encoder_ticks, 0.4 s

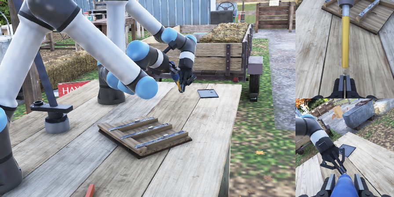R joints 39 32 105 198 58 11, 453 238 231, 25 88 -41, 81 -42 -42, 32. L joints -40 4 130 101 57 41, 452 403 95, 0 -71 -71, -100 -1 0, 2. Camera 804 -1100 524, -32 90 -30, 95 32 -5
2494,2409,3242,4304,2709,2177,32,1592,2091,3522,3196,2699,2509,2

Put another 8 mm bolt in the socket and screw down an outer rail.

2495,2410,3242,4306,2708,2179,0,1593,2092,3523,3197,2699,2505,0
